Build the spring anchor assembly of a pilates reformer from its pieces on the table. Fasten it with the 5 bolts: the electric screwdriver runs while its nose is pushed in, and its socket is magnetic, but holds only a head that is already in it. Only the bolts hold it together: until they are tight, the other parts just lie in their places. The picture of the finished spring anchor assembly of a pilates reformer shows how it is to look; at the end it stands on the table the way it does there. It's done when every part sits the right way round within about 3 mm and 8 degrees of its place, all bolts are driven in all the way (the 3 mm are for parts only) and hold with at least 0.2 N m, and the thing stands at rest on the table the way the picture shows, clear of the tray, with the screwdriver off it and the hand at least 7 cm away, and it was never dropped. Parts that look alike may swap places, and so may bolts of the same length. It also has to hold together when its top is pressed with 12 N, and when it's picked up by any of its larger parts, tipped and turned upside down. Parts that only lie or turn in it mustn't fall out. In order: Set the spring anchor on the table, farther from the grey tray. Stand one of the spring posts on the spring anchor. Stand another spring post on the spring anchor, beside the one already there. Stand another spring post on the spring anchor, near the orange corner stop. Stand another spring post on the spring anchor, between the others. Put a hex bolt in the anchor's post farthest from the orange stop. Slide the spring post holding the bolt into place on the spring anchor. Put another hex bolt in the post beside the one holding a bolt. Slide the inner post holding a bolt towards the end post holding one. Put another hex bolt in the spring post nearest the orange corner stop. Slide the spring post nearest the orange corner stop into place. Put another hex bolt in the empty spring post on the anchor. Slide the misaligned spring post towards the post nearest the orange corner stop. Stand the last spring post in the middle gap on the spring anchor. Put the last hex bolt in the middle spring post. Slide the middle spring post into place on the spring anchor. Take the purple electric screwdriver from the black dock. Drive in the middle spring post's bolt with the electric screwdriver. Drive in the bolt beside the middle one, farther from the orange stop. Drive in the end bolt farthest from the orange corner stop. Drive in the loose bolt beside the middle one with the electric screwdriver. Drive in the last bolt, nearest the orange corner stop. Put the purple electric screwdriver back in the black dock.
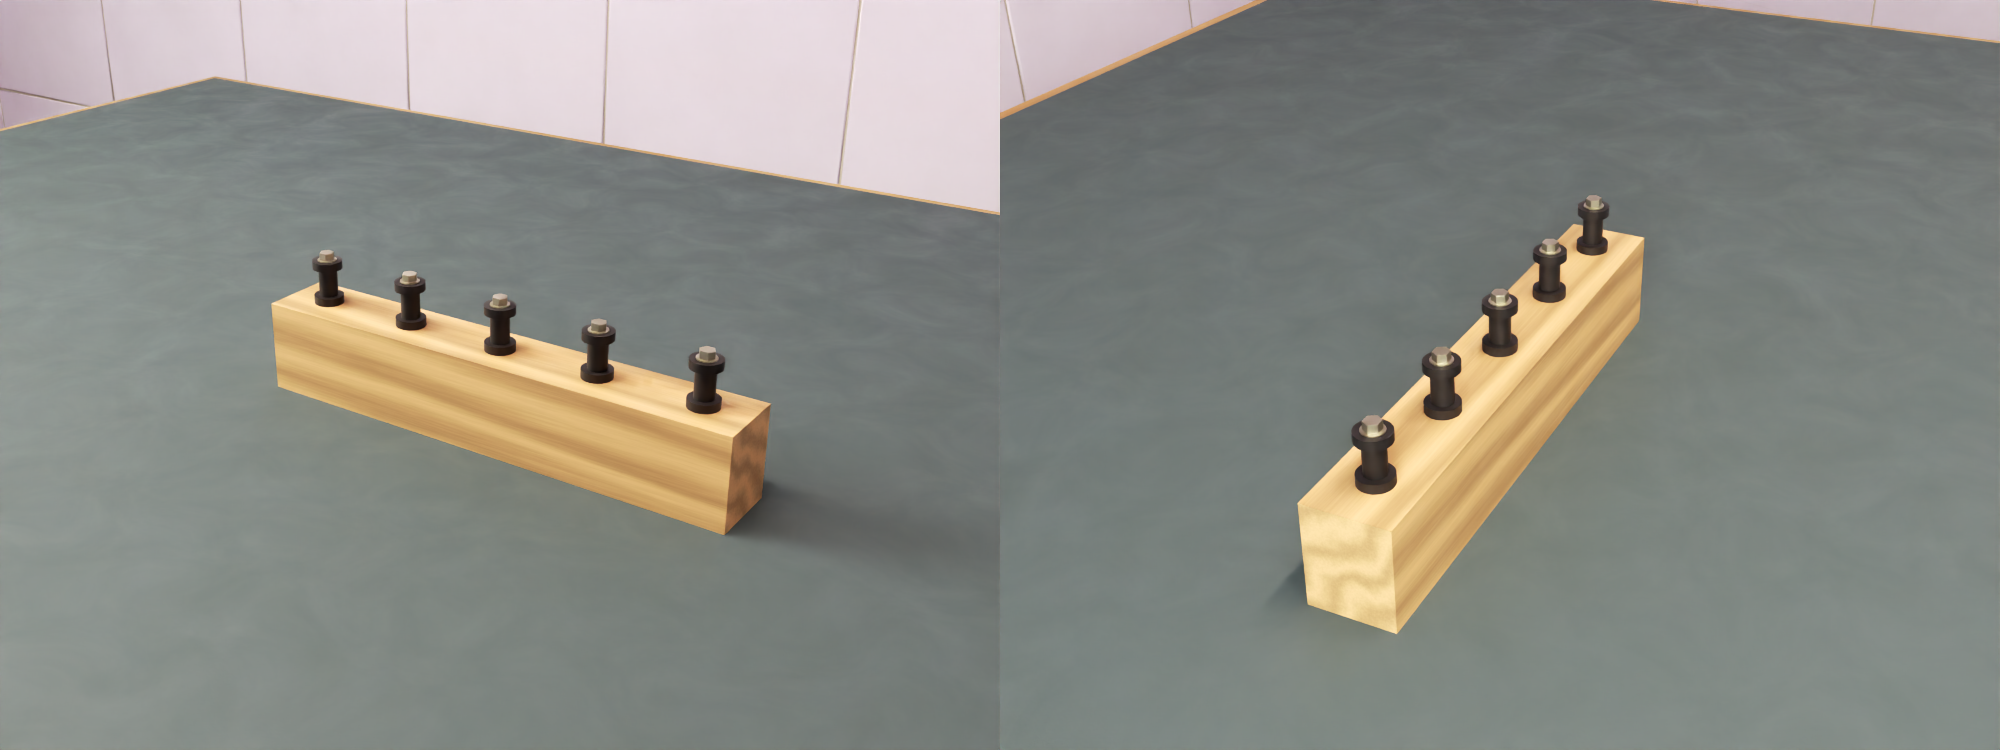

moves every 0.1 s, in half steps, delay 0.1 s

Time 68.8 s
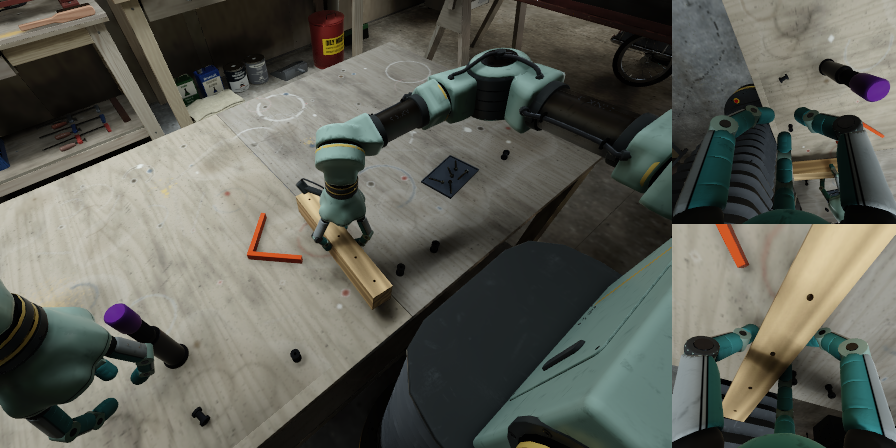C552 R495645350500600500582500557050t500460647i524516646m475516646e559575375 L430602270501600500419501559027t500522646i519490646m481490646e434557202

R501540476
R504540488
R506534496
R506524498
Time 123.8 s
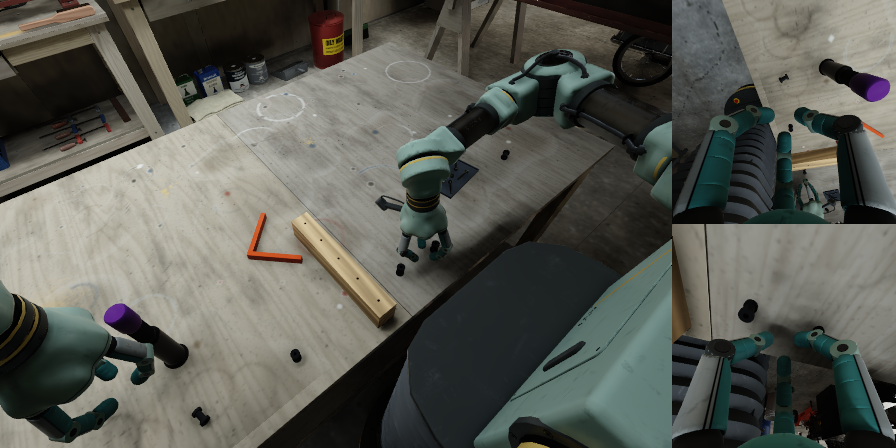C552 R537653346513599492588492548028t500478647i519511647m481511646e589580386 L430602270501600500419501559027t500522646i519490646m481490646e434558202

R451528474511500520500t500506498i492495497m507496497
R471536483t500501500i500500501m500500501
R488540490t500499501i502501501m498501501
R498532496
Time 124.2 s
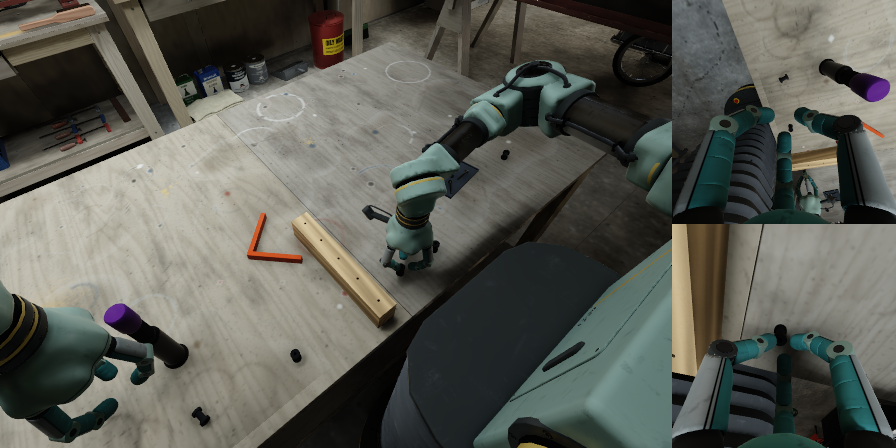C552 R528656342502600498588499547018t500482645i514508645m485509645e583584384 L430602270501600500419501559027t500522646i519490646m481490646e434558202

R502522500
R502512500500500502500t500499500
hold
hold
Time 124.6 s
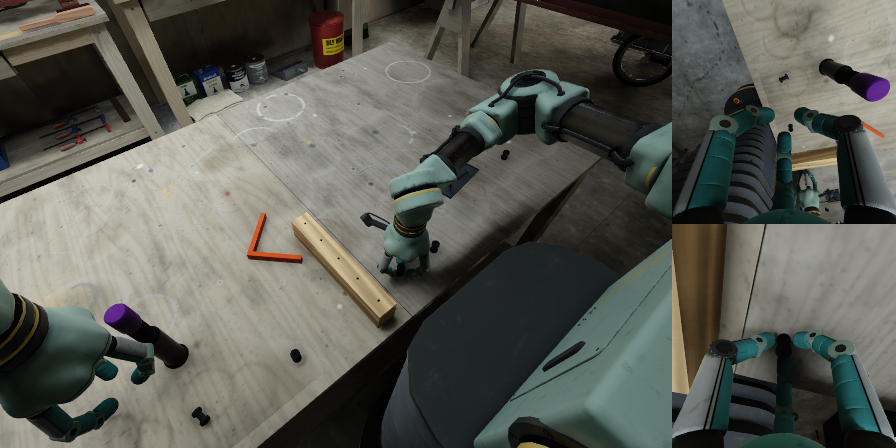C552 R527660342501600499588500547025t500480647i518510647m482510646e582587383 L430602270501600500419501559027t500522646i519490646m481490646e434558202

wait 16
Rt500501500i498499500m501499500
Rt500505500i495497500m504498500
hold
Rt500505500i495497500m504498500
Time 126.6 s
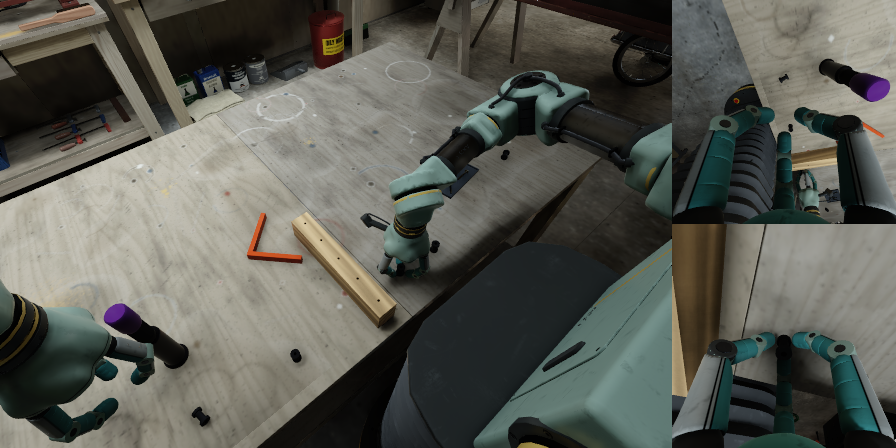C552 R527661342500600499588500547023t500480647i516509647m483510647e582587383 L430602270501600500419501559027t500522646i519490646m481490646e434558202

Rt500505500i495497500m504497500
Rt500505500i495497500m504497500
Rt500505500i495497500m504497500
Rt500505500i495497500m505498500
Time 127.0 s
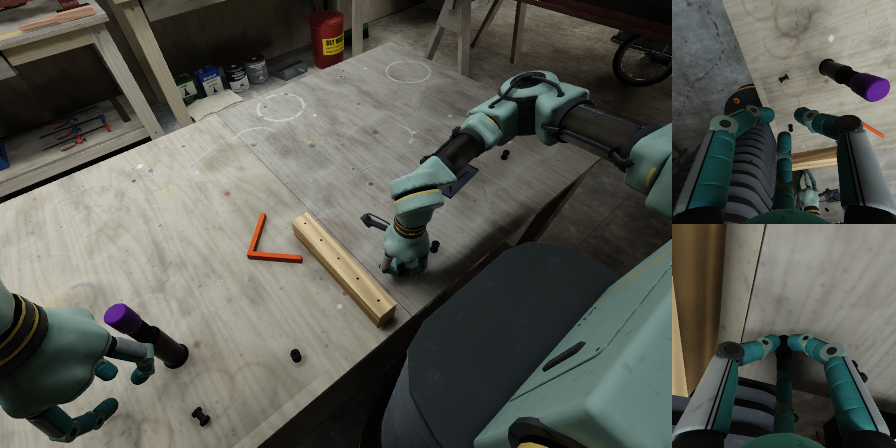C552 R527661342500600499588500547010t500487647i511506647m487507647e582587383 L430602270501600500419501559027t500522646i519490646m481490646e434558202

Rt500502499i496498498m504498498
R504498500t500505497i493496495m507496496
hold
Rm506496496
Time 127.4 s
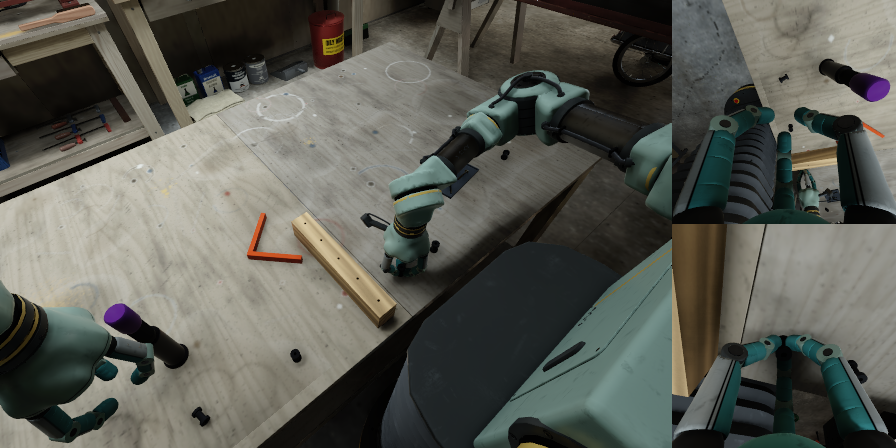C552 R527661342500600499588500547008t500488647i509505647m489507647e582587383 L430602270501600500419501559027t500522646i519490646m481490646e434558202

hold
hold
hold
hold
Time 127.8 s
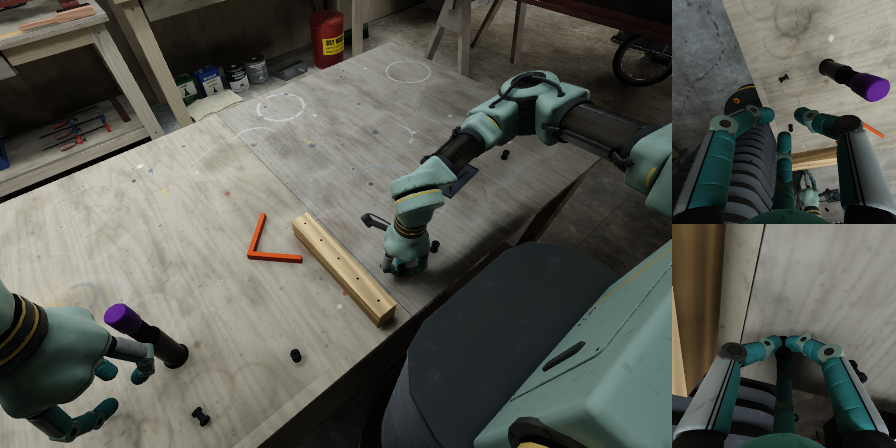C552 R527661342500600499588500547007t500488647i509505647m489506646e583587383 L430602270501600500419501559027t500522646i519490646m481490646e434558202

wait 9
Ri495497497m505496497
hold
hold
hold
hold
Rm506496497
hold
R502496500500500502500
R502494498498500506500
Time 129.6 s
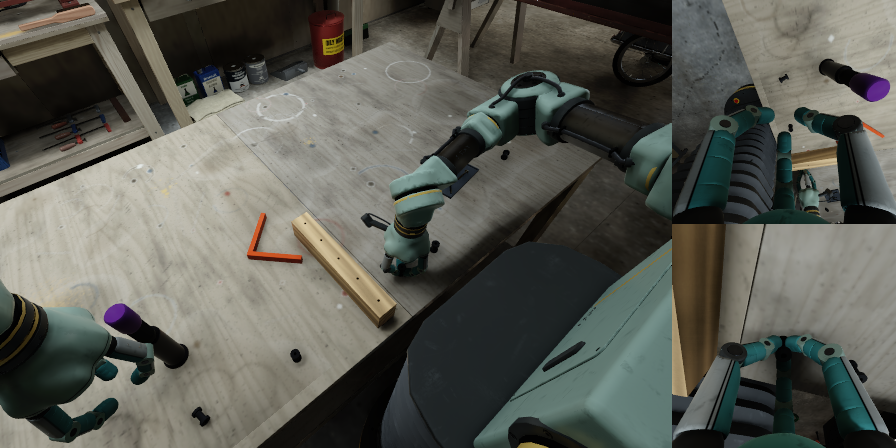C552 R527661342500600499588500547007t500488647i509505647m489506646e583587383 L430602270501600500419501559027t500522646i519490646m481490646e434558202

R504492500491500516500
R506492500485500529500
R508494502475500543500
R510498502472500553500
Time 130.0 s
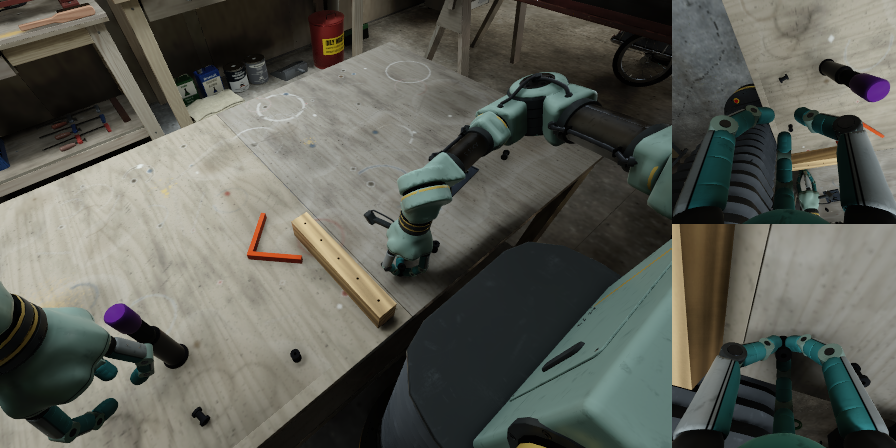C552 R527660342492599494588510547007t500489647i509505647m489506646e587589384 L430602270501600500419501559027t500522646i519490646m481490646e434558202

R510500502468500559500
R510500502466500563500
R510500504466502565500
R510502504466502565500
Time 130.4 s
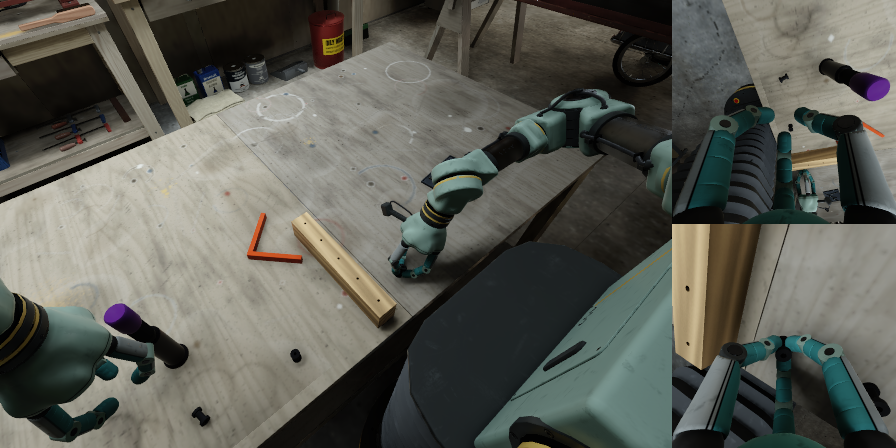C552 R527660341459588476578547542007t500489647i509505646m489506646e616599382 L430602270501600500419501559027t500522646i519490646m481490646e435558202

R510504504466502563500
R508504504468500559500
R506506506474500551500
R502506508481502539500
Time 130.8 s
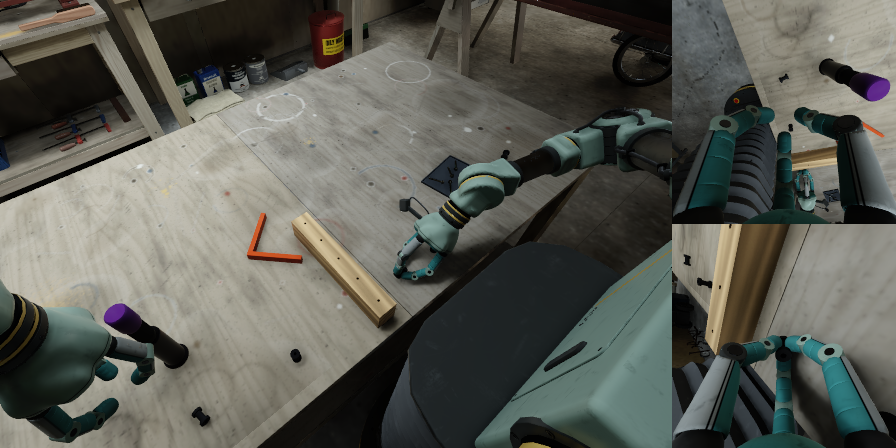C552 R528660341435566463558575531007t500489647i509505646m489506646e633605376 L430602270501600500419501559027t500522646i519490646m481490646e434558202

R500506508489504524500
R500504504
hold
hold
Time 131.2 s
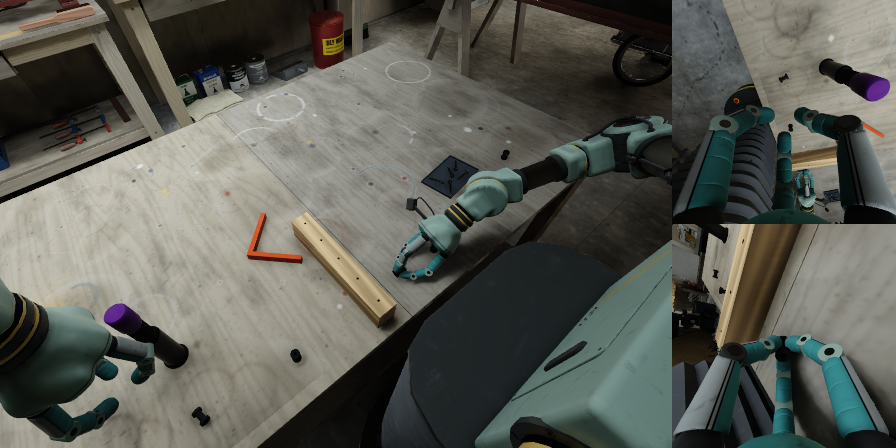C552 R527661342428558461551582527007t500489647i509505646m489506646e636606374 L430602270501600500419501559027t500522646i519490646m481490646e434558202

Ri495497498
hold
hold
Rt500505497
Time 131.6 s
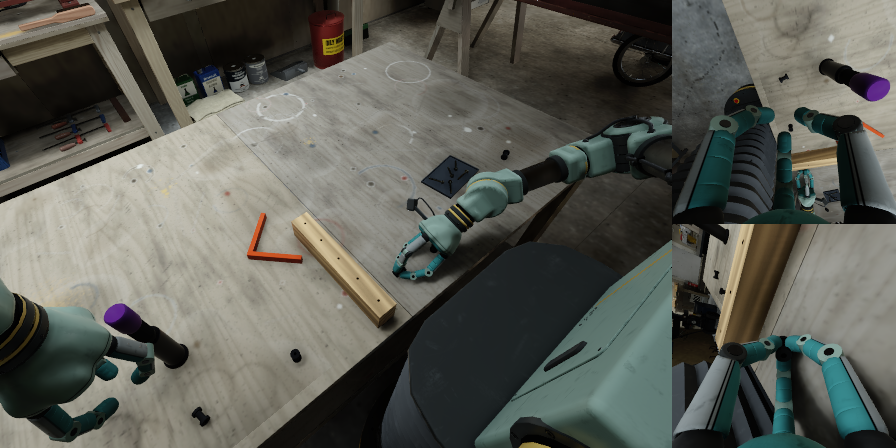C552 R527661342428557461551582527007t500489647i509505647m489506646e637606374 L430602270501600500419501559027t500522646i519490646m481490646e434558202

R502498498
hold
Ri495497497
hold
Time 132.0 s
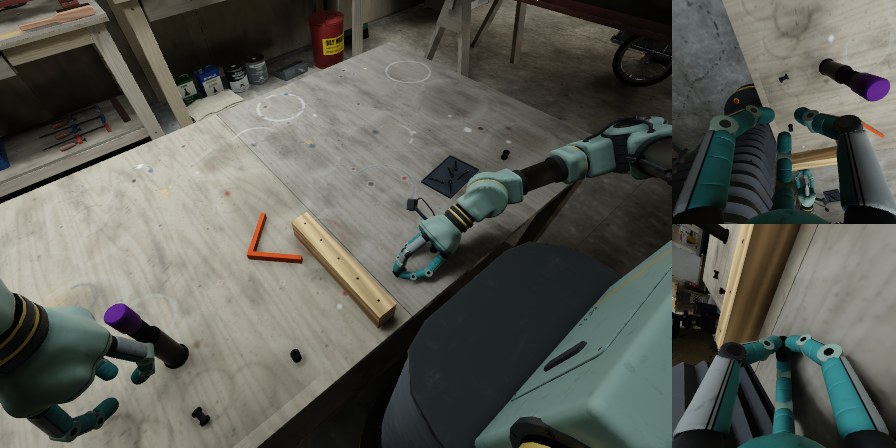C552 R527661342428557461551582527007t500489646i509505647m489506646e637606374 L430602270501600500419501559027t500522646i519490646m481490646e434558202

Rt500504498
hold
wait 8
Rt500503499i497499499m503498498
Rt500501500i499500500m501500500
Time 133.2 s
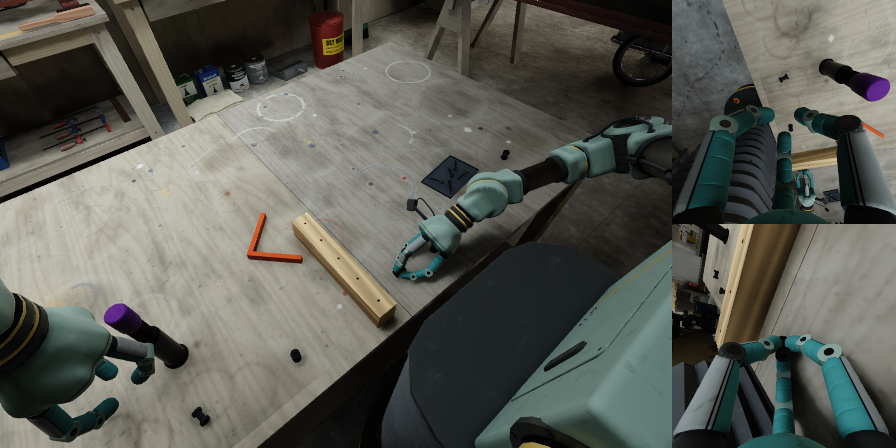C552 R527661342428557461551582527007t500488646i509505647m489506646e637606374 L430602270501600500419501559027t500522646i519490646m481490646e434558202

Rt500499500i501501500m499501500
Rt500497500i502501500m498501500
Rt500496500i503502500m497502500
Rt500494500i507504500m495502500
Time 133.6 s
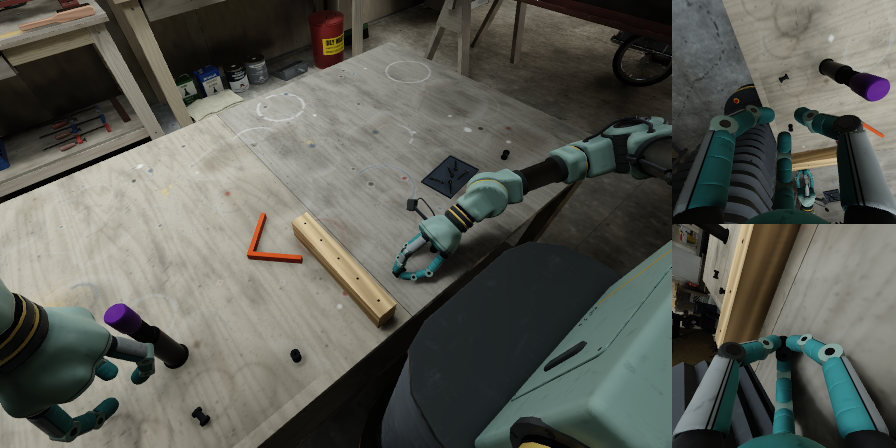C552 R527661342428557461551582527011t500486646i510506647m487507647e637606374 L430602270501600500419501559027t500522646i519490646m481490646e434558202

Rt500496500m497502500
hold
Rt500499500
hold
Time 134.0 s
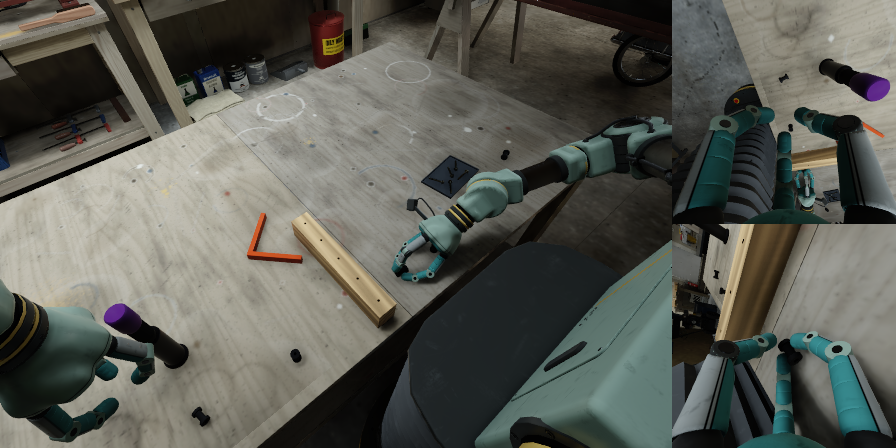C552 R527661342428557461550582527020t500481646i516509646m484509646e637606374 L430602270501600500419501559027t500522646i519490646m481490646e434558202

Ri502501500
hold
Ri502502500
Rm499501500
hold
Ri501502501
hold
hold
Rm499501501
Ri501502501
Rm499502501
hold
hold
hold
Ri501503501
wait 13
Ri501503501
Ri501503502
hold
Rm500502500
hold
Rm500502500
hold
Ri501504500
hold
hold
hold
hold
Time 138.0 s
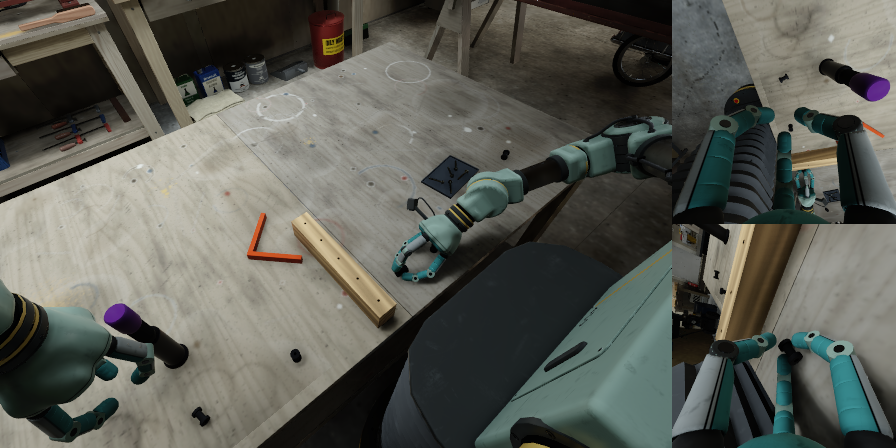C552 R527661342428557461550582527022t500481646i516510647m484510646e637606374 L430602270501600500419501559027t500522646i519490646m481490646e434558202

hold
hold
hold
hold
hold
hold
hold
Rm500501501
hold
hold
Rm499501501
hold
hold
Rm499501500
hold
hold
hold
hold
hold
hold
hold
hold
hold
hold
hold
hold
Ri502503501
hold
hold
Rm499501500
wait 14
Rm500501500
hold
Rm500501501
hold
hold
hold
hold
hold
hold
hold
Ri501504502
hold
hold
Rm500501500
hold
hold
Ri502504500
hold
Rm500501499
hold
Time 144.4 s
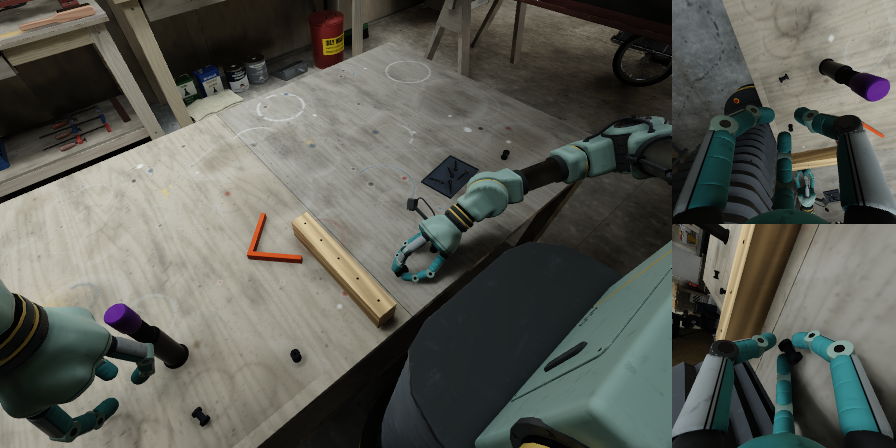C552 R527661342428557461550582527022t500481646i517510646m484509647e637606374 L430602270501600500419501559027t500522646i519490646m481490646e434558202

hold
hold
Rm500500501
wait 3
Ri501504502
hold
Rm499500500
hold
R502500498502500498500t500497500i504506501m497502500
R502498498506500490500i505506501
R500496496511498480500i506506501
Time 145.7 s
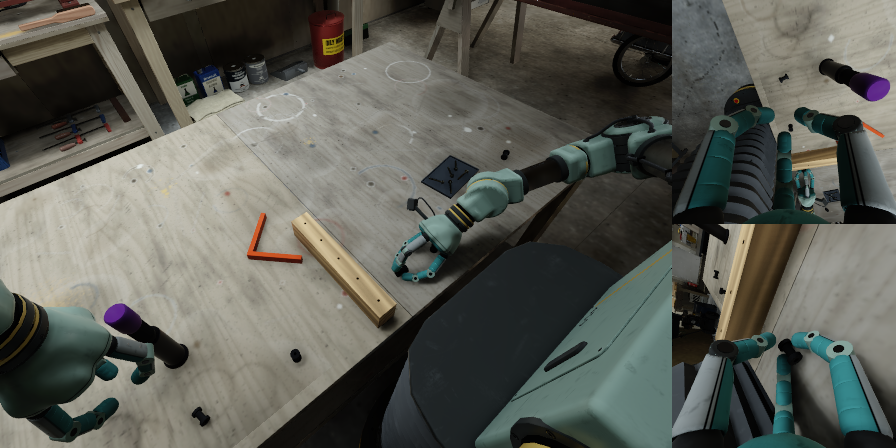C552 R527661342428558461551582527023t500480646i517510647m483510646e637606374 L430602270501600500419501559027t500522646i519490646m481490646e434558202

R498494494519498461500
R496490494528500447500i505506501
R492488494536500437500
R490488496540502431500
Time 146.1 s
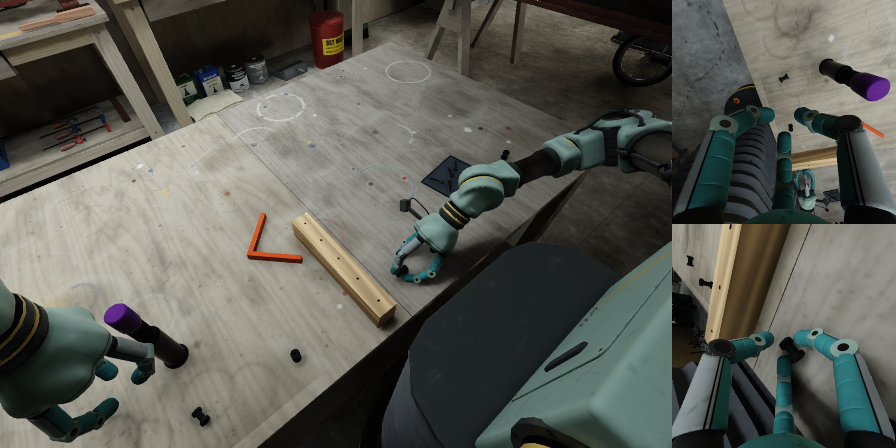C552 R527661341445577468567564537029t500478646i521511647m481511647e626603379 L430602270501600500419501559027t500522646i519490646m481490646e434558202

R490486496542502429500
R490486496542502427500i500501500m501499500e303428529
R492488496542500429500t500504499i495496498m505497498
R494494498538500437500t500505498i492494497m507496497
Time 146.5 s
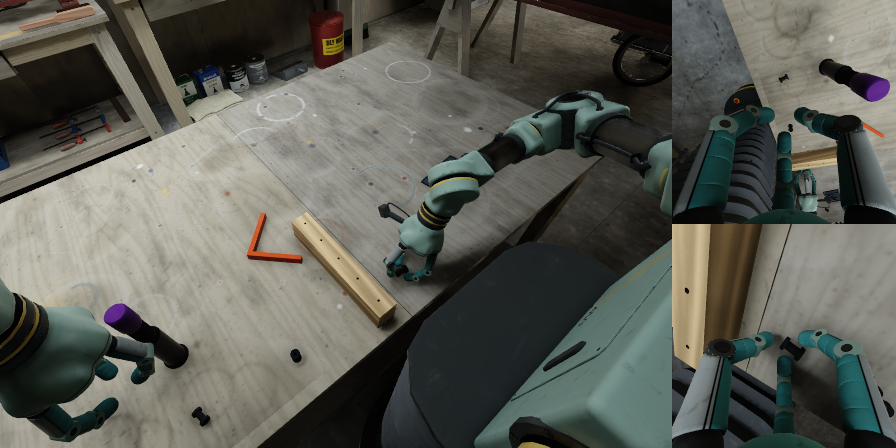C552 R526660341473595484583532545030t500478646i522514647m481511647e607598383 L430602270501600499419501559027t500522646i519490646m481490646e434558202

R498502498528500451500i493495497
R500510498519500467500t500503499
R504512498
R504512498i499499500m501499500
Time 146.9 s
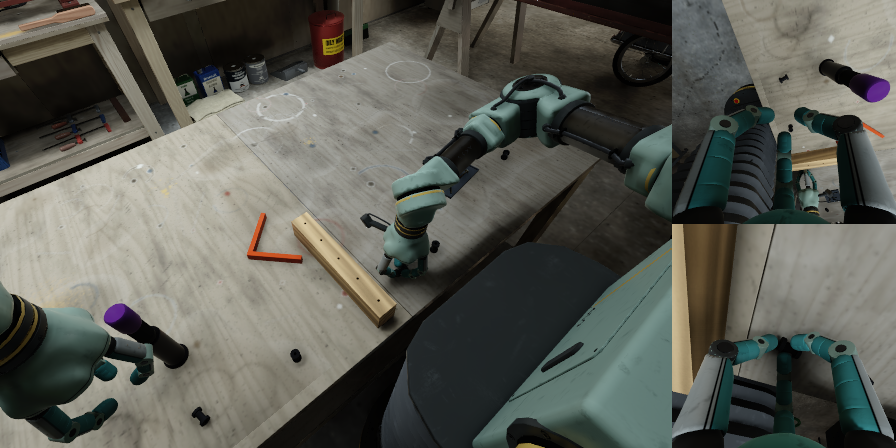C552 R526662341499600498588502548016t500484645i514509644m488507644e582589383 L430602270501600500419501559027t500522646i519490646m481490646e434558202

Rt500496502i503501503m495503503
Rt500496502
hold
hold
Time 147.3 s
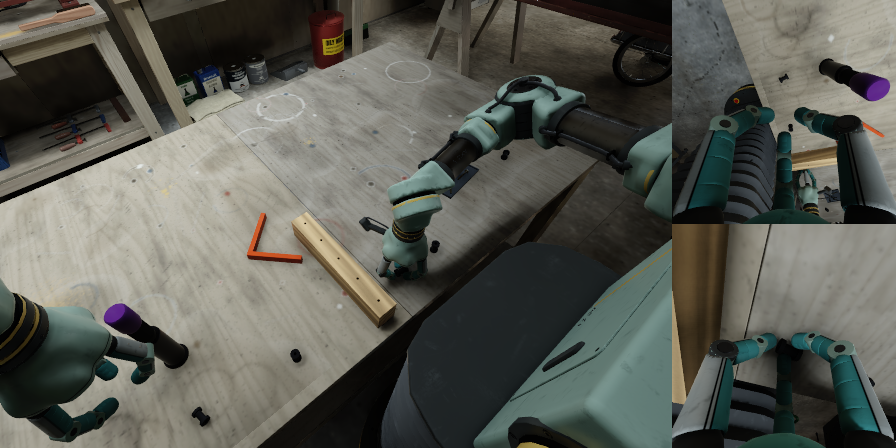C552 R526663341500600499588500548022t500481646i516509646m484509646e581589382 L430602270501600500419501559027t500522646i519490646m481490646e434558202

hold
Ri502501501
Rm498501501
Rt500499501
hold
Ri503501501
Rt500498500m498501500
hold
Rm498501500
Rm499500500
Rm500499500
hold
Rm501499500
hold
Rt500501500i503501501
Rt500505500i497498500m504498500
Ri496498500
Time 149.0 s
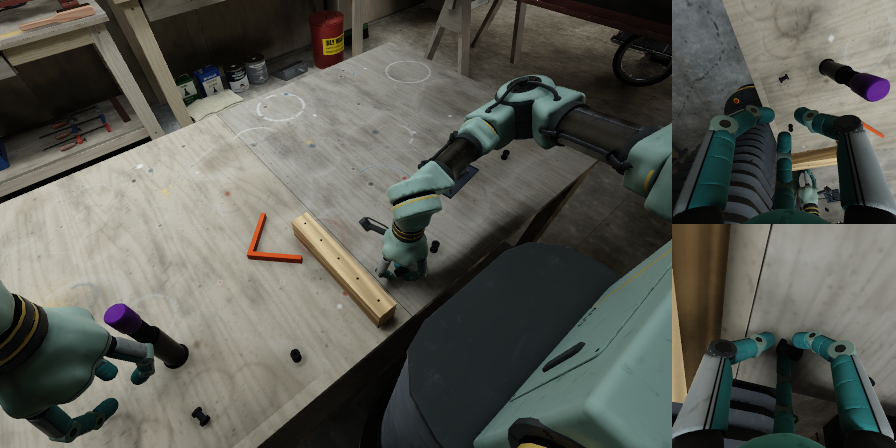C552 R526663341500600499588500548024t500479647i517510646m483510646e581589382 L430602270501600500419501559027t500522646i519490646m481490646e434558202

Rt500505500m504498500
R502500498500500500500t500505500i496497500m504498500
Rt500505500i496497500m504498500
R502500498t500505500i496497500m504498500
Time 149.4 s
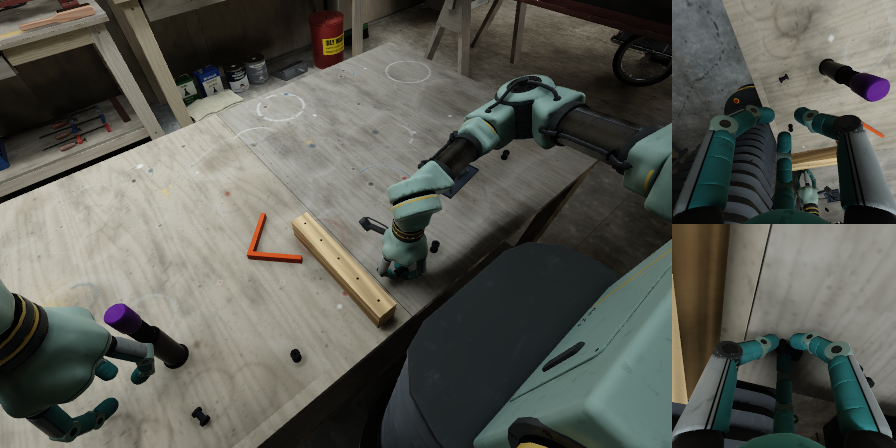C552 R526662341500600499588500548014t500486647i513508647m487507647e581589382 L430602270501600500419501559027t500522646i519490646m481490646e434558202

Rt500501499i499499499m501499499
Rt500503498i495497497m505497497
Rt500503497i494496496m506496496
Rt500504498i494497497
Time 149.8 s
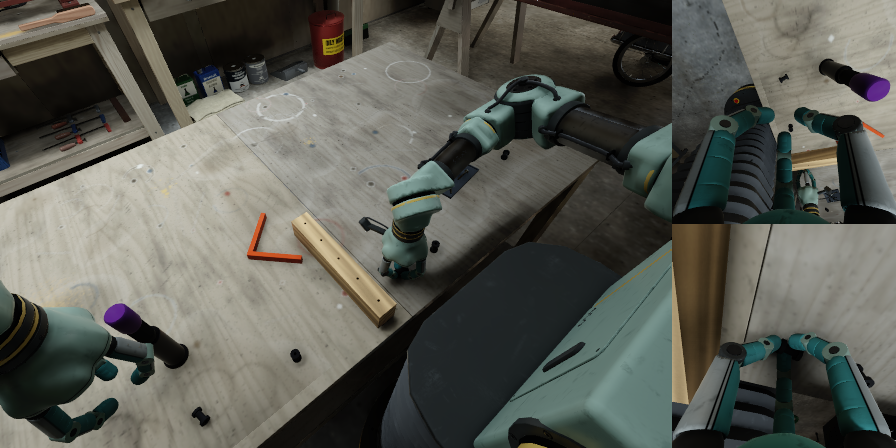C552 R526663341500600500588500548011t500488646i513507647m488507647e581589382 L430602270501600500419501559027t500522646i519490646m481490646e434558202

Rm506497498
hold
hold
Rm505498498
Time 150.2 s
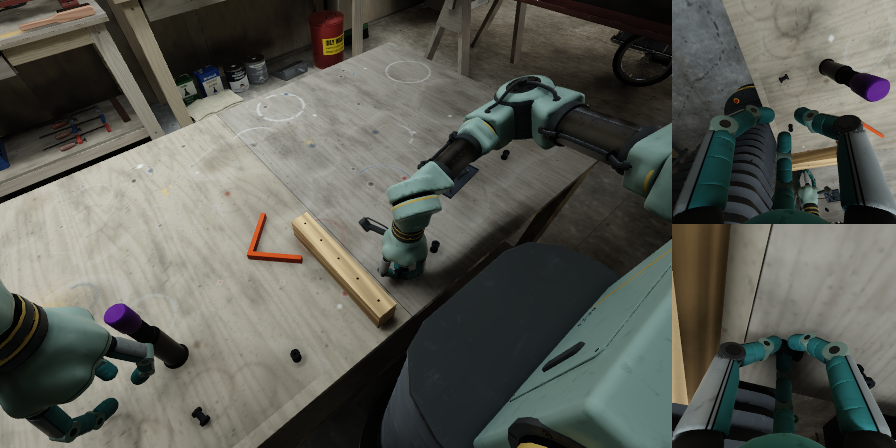C552 R526663341500600499588500548010t500488646i512507646m489506646e581589382 L430602270501600500419501559027t500522646i519490646m481490646e434558202

hold
Ri494498498
hold
hold
hold
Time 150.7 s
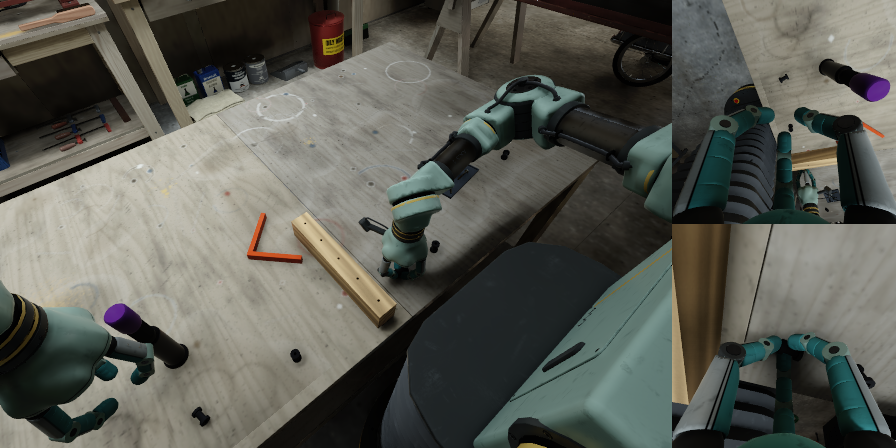C552 R526663341500600499588500548010t500488646i512507646m489506646e581589382 L430602270501600500419501559027t500522646i519490646m481490646e434558202

Rt500503499
Rm506498497
hold
R504498500
R504492500
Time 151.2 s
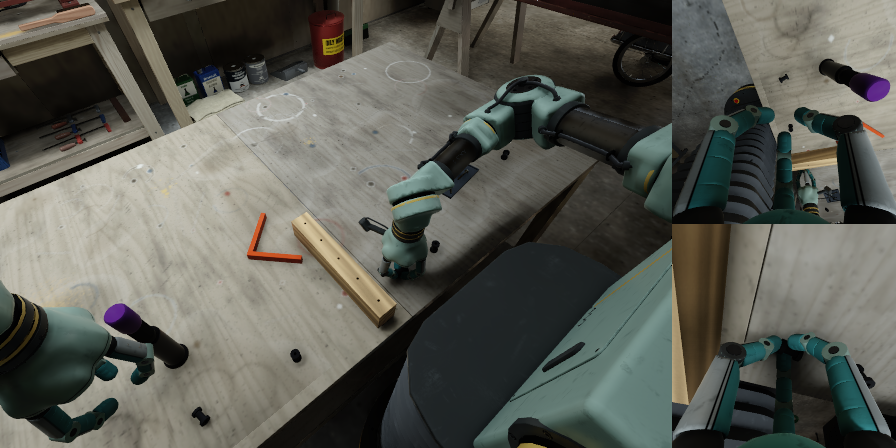C552 R526663341500600499588500548010t500488646i512507646m489506646e581589382 L430602270501600500419501559027t500522646i519490646m481490646e434558202

R504478498
R504452496
R502428496498500504500i493498497
R496408498494498508500
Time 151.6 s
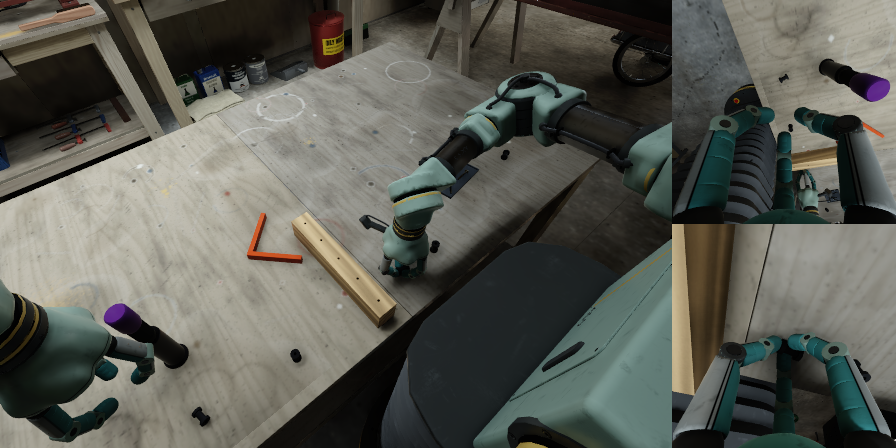C552 R526658340500600499588501548010t500489646i512507646m489506646e581586383 L430602270501600500419501559027t500522646i519490646m481490646e434558202

R488408500485496519500
R478422503473494533500
R470440503464492547500
R466458505456492558500
